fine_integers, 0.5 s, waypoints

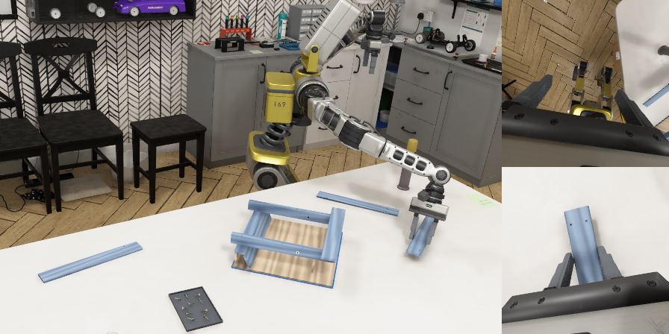R 354 -680 40, -21 -36 -91, -86 51 0, 43. L 315 135 370, 0 0 -100, 1 -100 0, 110. Base. Camera -290 -2144 944, 6 90 -42, 100 -3 7
35394,-68016,3963,13692,-23903,2989,4310,31479,13475,36974,31404,89,-4,11000,0,0,0

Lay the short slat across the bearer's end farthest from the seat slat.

35126,-64418,10650,21440,-18368,4666,3325,31464,13479,36980,31402,87,2,11000,1,0,0
